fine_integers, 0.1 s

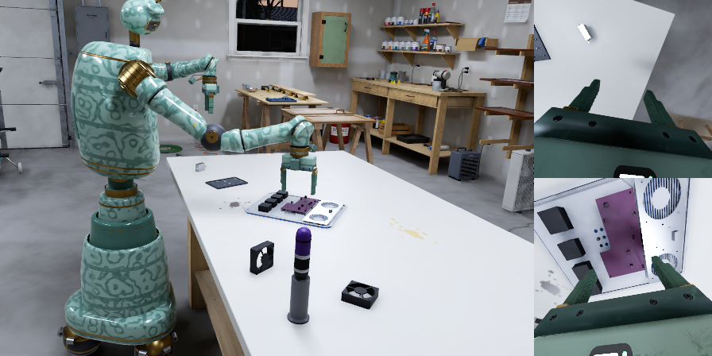R 581 -451 80, 2 -3 -100, 74 -67 4, 96. L 410 267 254, 0 0 -100, 0 100 0, 78. Base. Camera -3 -1827 557, 31 91 -28, 95 -31 4
58067,-45055,8037,28392,12520,70,9631,40960,26682,25433,11,-31377,-61,7761,0,0,0

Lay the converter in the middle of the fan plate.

58060,-45088,8479,28407,12534,33,9631,40957,26672,25423,10,-31375,-62,7761,-6,14,3
